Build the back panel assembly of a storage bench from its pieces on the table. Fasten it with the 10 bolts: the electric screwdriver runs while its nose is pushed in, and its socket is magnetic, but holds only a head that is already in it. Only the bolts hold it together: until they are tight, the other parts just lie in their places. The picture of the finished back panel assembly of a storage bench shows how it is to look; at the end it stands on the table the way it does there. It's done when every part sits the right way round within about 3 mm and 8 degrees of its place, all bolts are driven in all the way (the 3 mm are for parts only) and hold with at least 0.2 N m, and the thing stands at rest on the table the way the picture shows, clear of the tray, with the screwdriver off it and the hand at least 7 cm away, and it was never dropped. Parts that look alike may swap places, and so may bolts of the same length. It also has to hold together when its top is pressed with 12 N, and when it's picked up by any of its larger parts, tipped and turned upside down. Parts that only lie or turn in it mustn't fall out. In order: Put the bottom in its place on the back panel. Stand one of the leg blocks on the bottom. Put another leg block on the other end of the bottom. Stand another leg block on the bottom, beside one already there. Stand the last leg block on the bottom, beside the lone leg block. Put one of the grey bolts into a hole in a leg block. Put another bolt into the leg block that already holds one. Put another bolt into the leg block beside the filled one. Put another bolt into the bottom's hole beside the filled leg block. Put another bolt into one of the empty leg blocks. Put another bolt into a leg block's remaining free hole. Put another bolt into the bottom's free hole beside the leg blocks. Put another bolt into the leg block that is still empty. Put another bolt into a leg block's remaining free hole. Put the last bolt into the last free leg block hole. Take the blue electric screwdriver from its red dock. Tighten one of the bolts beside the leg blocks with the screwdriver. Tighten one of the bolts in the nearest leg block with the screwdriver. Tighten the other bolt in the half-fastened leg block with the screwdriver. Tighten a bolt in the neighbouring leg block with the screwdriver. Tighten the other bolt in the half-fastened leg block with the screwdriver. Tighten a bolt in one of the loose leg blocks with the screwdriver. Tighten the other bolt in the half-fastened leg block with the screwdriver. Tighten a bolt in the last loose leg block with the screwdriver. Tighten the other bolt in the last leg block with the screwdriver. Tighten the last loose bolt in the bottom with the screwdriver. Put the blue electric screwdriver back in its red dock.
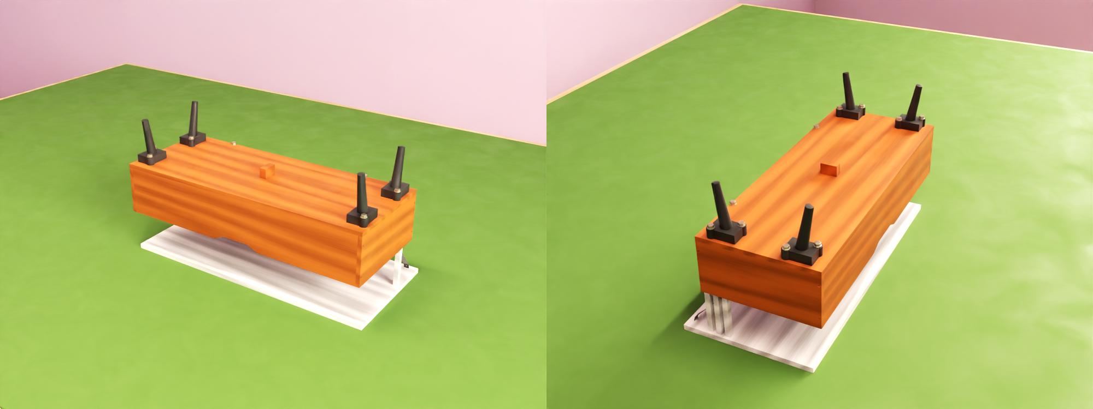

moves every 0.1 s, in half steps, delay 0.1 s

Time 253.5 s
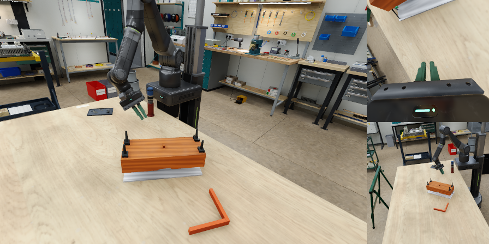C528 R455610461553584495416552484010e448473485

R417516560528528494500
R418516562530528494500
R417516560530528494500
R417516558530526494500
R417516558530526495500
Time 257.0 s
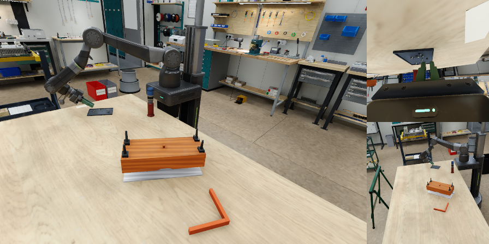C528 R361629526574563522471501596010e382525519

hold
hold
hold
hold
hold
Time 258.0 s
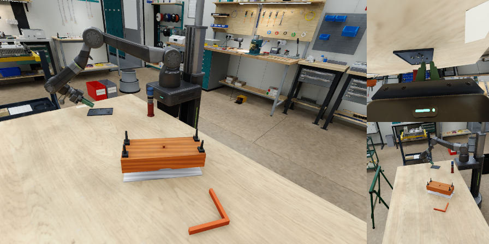C528 R361629526574563522471501596010e382525519

hold
hold
hold
hold
hold
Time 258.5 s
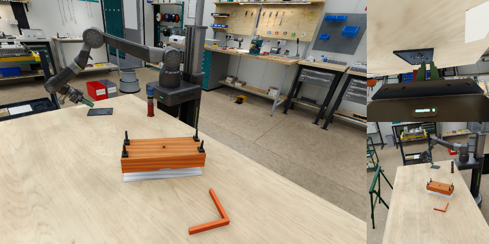C528 R361629526574563522471501596010e382525519

hold
hold
hold
hold
hold
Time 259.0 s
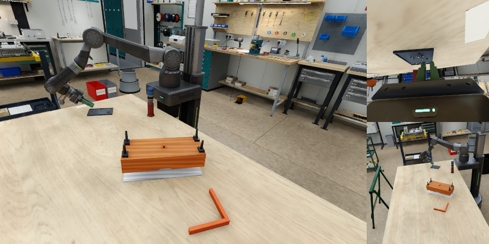C528 R361629526574563522471501596010e382525519

hold
R513500502
R534504505500502500500
R543508508500504500500
R539514509
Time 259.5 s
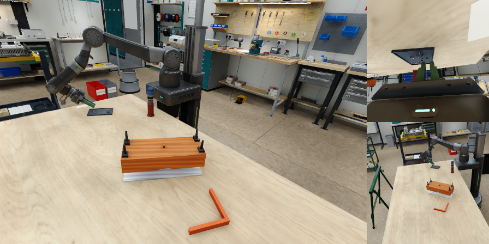C528 R366630527575563521472501596010e383522519

R527518505500502500500
R515514501
R506510500
R504506501
R503504501
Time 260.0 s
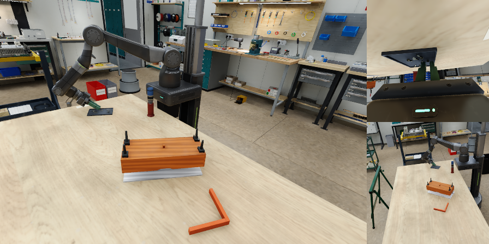C528 R370634528575563520474501596010e383523519

R502504499
R502504499
hold
hold
R504502501501500502490
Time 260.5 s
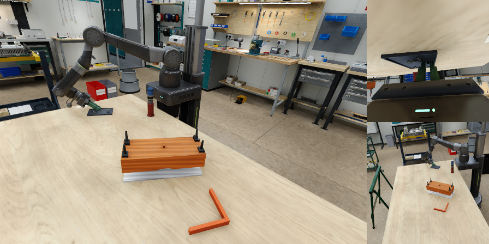C528 R370635528575563520473501596010e383524519

hold
hold
R502502499
hold
hold
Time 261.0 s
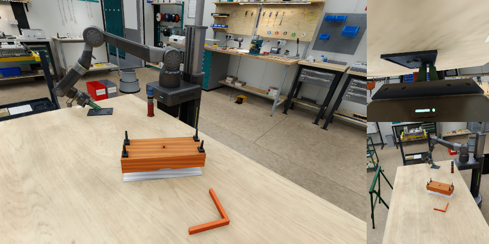C528 R370635528575563521473500596006e383524518

hold
hold
hold
hold
hold
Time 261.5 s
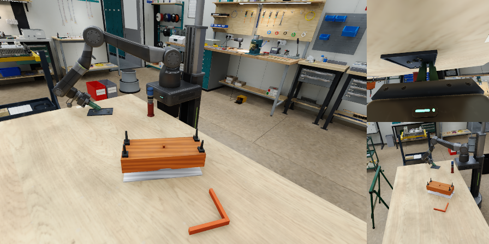C528 R370635528575563521473500596006e383524518

hold
hold
hold
hold
hold
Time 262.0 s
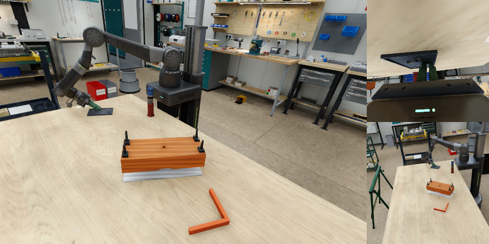C528 R370635528575563521473500596006e383524518

hold
hold
hold
hold
hold
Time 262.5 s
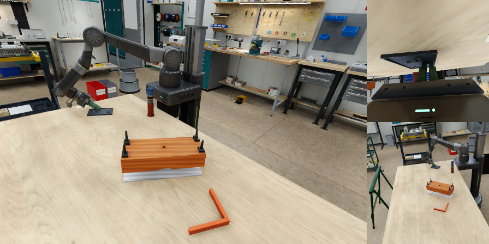C528 R370635528575563521473500596006e383524518

hold
hold
hold
R504500499
R512486491496498499500
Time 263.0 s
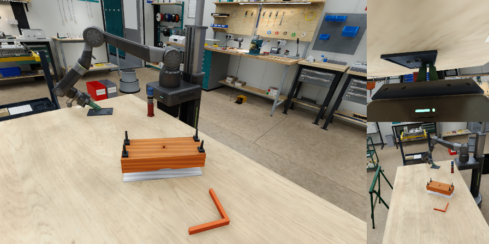C528 R370635528575563521473500596006e383524518

R523470481489494500500
R544464463481488500500
R566470446472482499500
R578474434468480499500
R582478428468478499500
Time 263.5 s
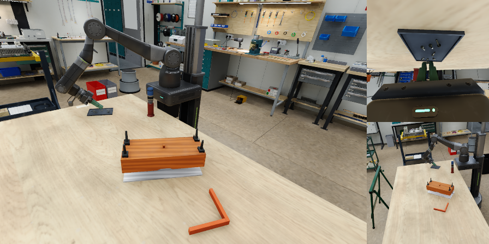C528 R379629520573566518465513593006e388513514

R582478428468478499500
R582476432466478500500
R580476433467478501500
R581478430467476501500
R581478430467476501500
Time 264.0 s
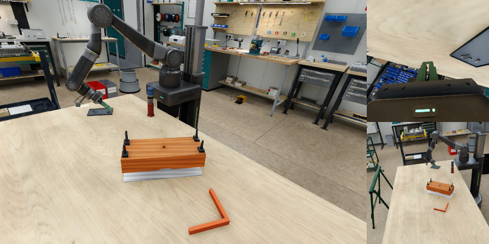C528 R404622499569571512445542572006e405496499

R581476430468476501500
R581476430469476503500
R581478430467476503500
R582478432467476503500
R582478432469476503500
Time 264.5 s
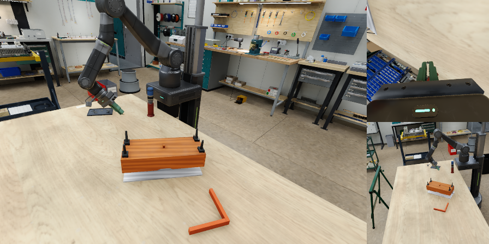C528 R426616480565575506430558542006e423485490

R582478432469474503500
R582476432470474505500
R582474432470474505500
R580476433470474505500
R577478432470474505500
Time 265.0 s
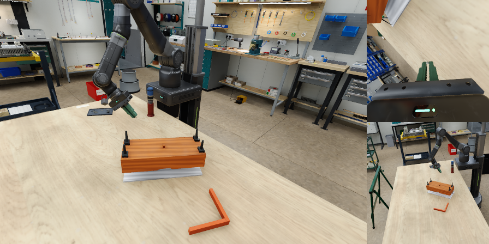C528 R446611463562579501422562509006e439478484

R577478432470474506500
R577476432470472506500
R579476431470472506500
R579478431470474506500
R579478431471472508500
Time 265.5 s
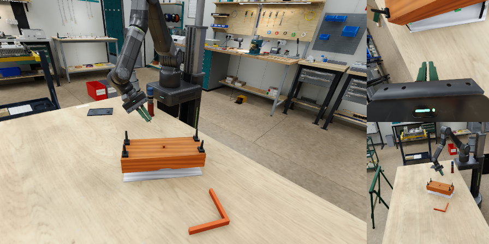C528 R470604442557582494421553469006e462472481

R579478431471472508500
R579478431471472508500
R578478434474472510500
R580476433474472510500
R581474435472472510500
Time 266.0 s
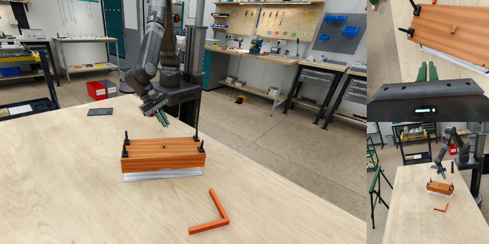C528 R492599422553584487430534437006e478471479

R579474435472472510500
R577476436474472511500
R576480439476472511500
R565494451480478509500
R549514465487486505500
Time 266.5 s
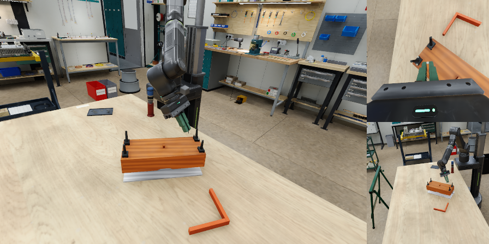C528 R512593406549585481446512416006e490472478

R532526478492494503500
R519530487
R509522495
R502512499
R499506503
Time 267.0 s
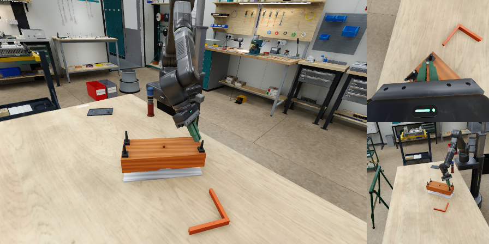C528 R521599400547586479452505413006e495478473

R499504503
R499504503
R499504503
hold
R501500502
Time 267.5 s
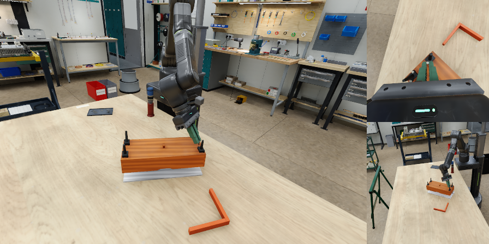C528 R520601399547586479452505413006e495479472

hold
hold
hold
R499498503
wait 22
R501500502
R500504500
R500506500
R498504501
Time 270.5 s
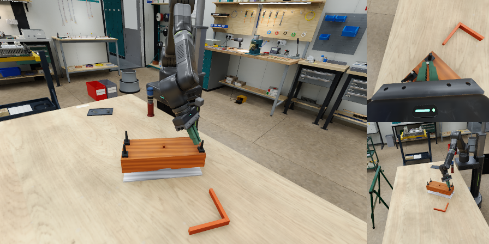C528 R520602399547586479452505413006e495479472

R498502501
R499502503
R499504503
R499506503
hold
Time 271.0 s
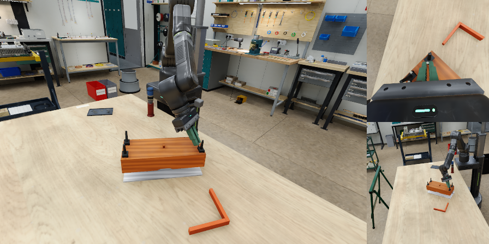C528 R520603399548585479452505413006e495480471

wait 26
R501504502
hold
R501502504
hold
hold
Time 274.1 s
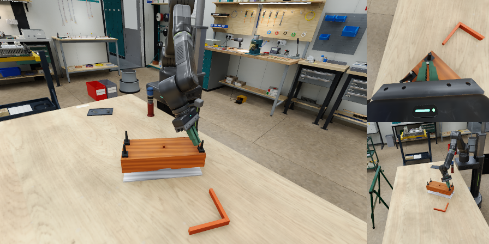C528 R520603399547585479452505413006e495480471

hold
hold
R501500502
hold
R499502503
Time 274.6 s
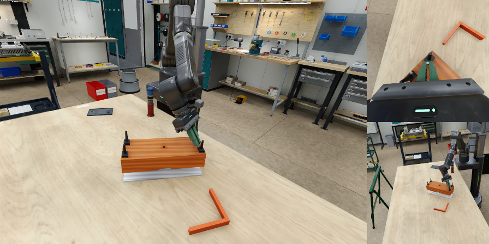C528 R521603399547586479452505413006e496480471

hold
hold
hold
hold
hold
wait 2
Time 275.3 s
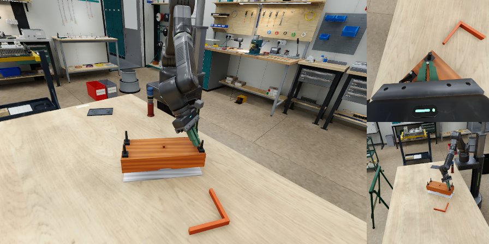C528 R520604399547586479452505413006e495481471

hold
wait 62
R501500502
hold
R501498502500498500514
R499498503500498500504
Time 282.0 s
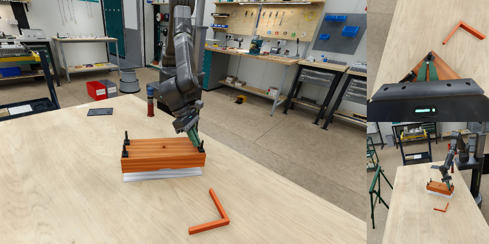C528 R520604399547586479452505413006e496481471

R499498503
R492482507500502500500
R479462514501506497500
R462468535512518491500
R445490558522534486500
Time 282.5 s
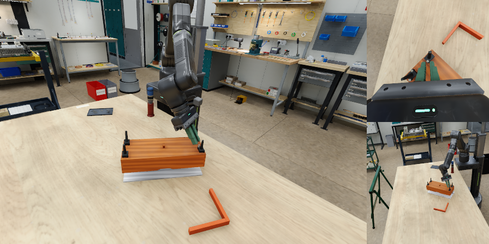C528 R518600400548585479451506413010e494478473

R433506569529546481500
R428512571532552478500
R425518570532554476500
R427518569532556476500
R429514568534558475500
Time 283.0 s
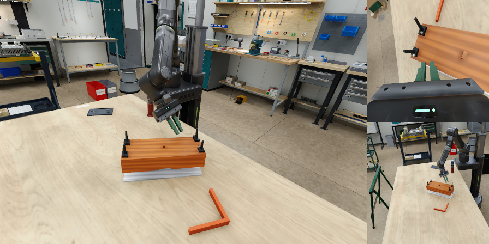C528 R498602419555581478422540452010e476473477

R429512568531558474500
R429514568531560474500
R426514567531562474500
R428512564528562473500
R428510564528562471500
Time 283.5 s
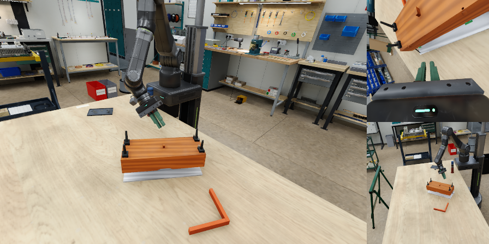C528 R480606435559575469423564508010e461473480

R428512564526564472500
R428514564524564472500
R429514562523564470500
R427512558521564469500
R429514557519566470500
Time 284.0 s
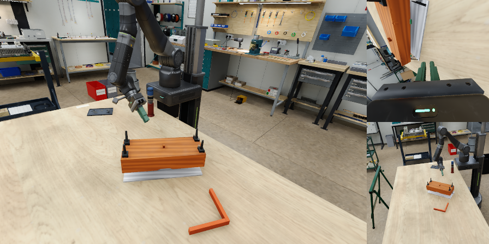C528 R460610452555568451465572561010e437476487

R429516557517566470500
R429514557514566469500
R429514557514566467500
R429514557510566469500
R427516558508566469500
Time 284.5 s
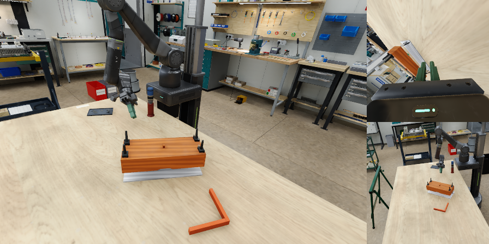C528 R438615469535562430537559571010e409485507

R426516561506568470500
R427516563504568471500
R423516564502568471500
R419516563501568472500
R418518568499568473500
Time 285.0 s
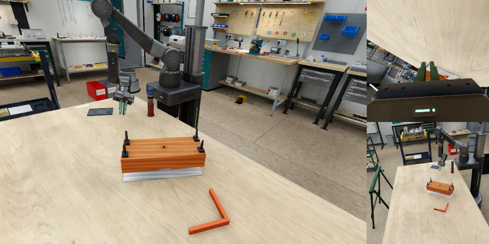C528 R417619486503560420587538532010e392493533

R418518572495568474500
R418516572492566477500
R417514570491564482500
R415516571492562484500
R416518575490560484500
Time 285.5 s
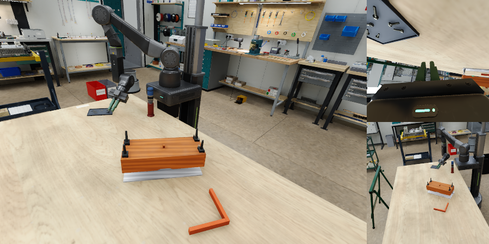C528 R396624504470558424595519477010e386499554

R419514576487556488500
R422510573488552491500
R433510562490544495500
R448510551490534497500
R464506534495522498500
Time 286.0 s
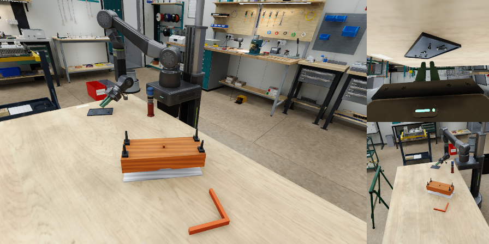C528 R372628525440555442571503430010e385505573

R479502518497512499500
R492500507498506501500
hold
hold
hold
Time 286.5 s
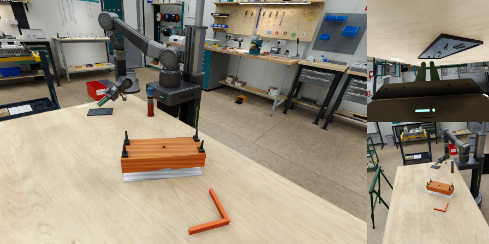C528 R368629529436554446565500424010e385506575

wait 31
R499500496
R485502482
R474508469
R474514465
R480518473
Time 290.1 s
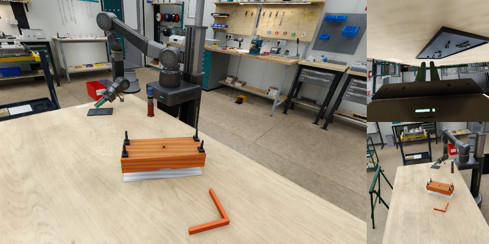C528 R364630524436554445565500424010e384506570

R491516486
R499510496
R503506501
R503504501
R502504499
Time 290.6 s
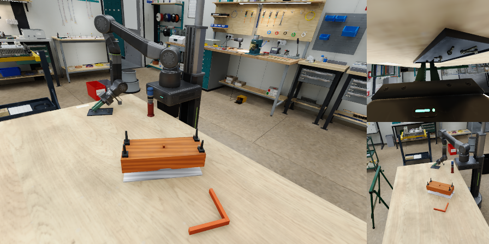C528 R362634522436554445565500424010e382510566

R502506499
R502506499502502499500
R502506499502502499490
hold
hold
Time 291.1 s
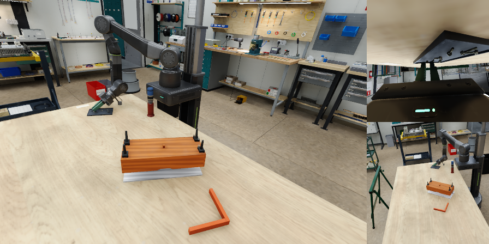C528 R362634522435554446564500423010e382511566

hold
hold
hold
hold
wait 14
R507498495504496499500
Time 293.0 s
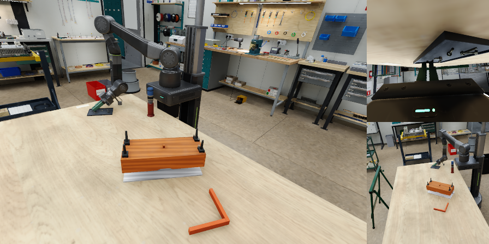C528 R362634522435554446564500423006e382511566

R518482485506490500500
R538468469510478503500
R563466452513460508500
R585472440517446513500
R593474433518438515500
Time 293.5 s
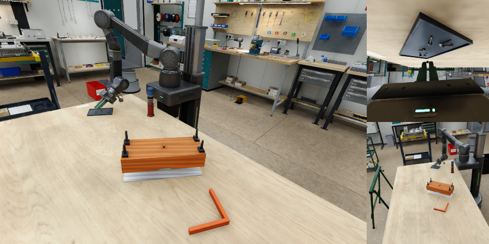C528 R375627512449557436583512445006e385502559

R594476430519434517500
R594478430518432519500
R594480430514430522500
R593478433511428526500
R591478435510428528500
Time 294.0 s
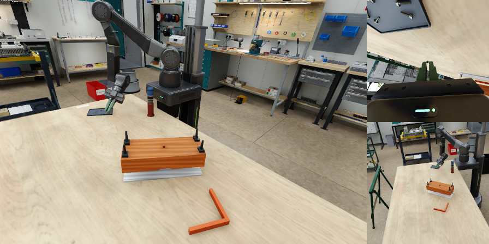C528 R397622495480561424595532501006e389494544

R589478440508428529500
R586478443506430530500
R583478447503430531500
R581476447501430532500
R578478451499430532500
